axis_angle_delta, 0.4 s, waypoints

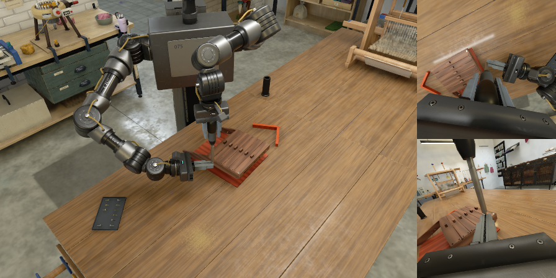R 541 -10 129, 0 100 -8, 100 0 -1, 2. L 542 0 283, 0 0 -100, 0 -100 0, 35. Base. Camera 1377 -139 1008, -74 11 -66, 17 98 -3

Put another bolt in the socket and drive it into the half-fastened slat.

right position: 0.0 0.0 0.1; gripper: 0.0
left position: -0.1 0.0 -0.7; rotation: 0.13 -0.98 -0.15 0.1; gripper: 2.5
base: 0.0 0.0 0.0
